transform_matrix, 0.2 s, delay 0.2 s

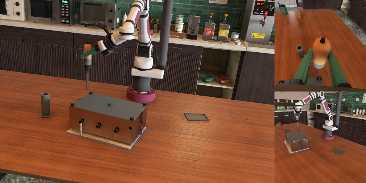R 340 -222 1061, -29 -79 -54, -94 34 1, 35. Camera 1500 181 1355, -93 -13 -35, -16 98 8
matrix: -0.178 -0.939 -0.295 0.340 -0.505 0.344 -0.791 -0.222 0.844 0.008 -0.536 1.061; gripper: 0.035

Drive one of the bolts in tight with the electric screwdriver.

matrix: -0.178 -0.939 -0.294 0.338 -0.504 0.344 -0.792 -0.211 0.845 0.007 -0.535 1.061; gripper: 0.025
